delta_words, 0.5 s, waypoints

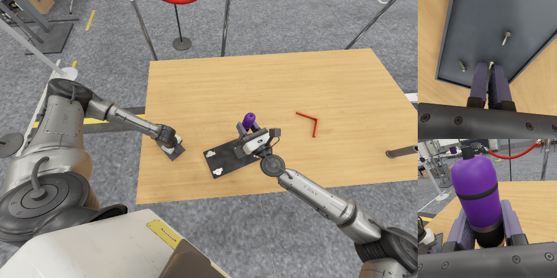R 135 467 244, -44 -1 90, 90 0 44, 36. L -182 740 233, 5 100 -3, 52 0 85, 8. Base. Head 34 68. Camera 1516, 0 93 37, 100 0 0

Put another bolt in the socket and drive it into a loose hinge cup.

R up 1 close 36 L away 1 tipaway 0 close 8 B500500500
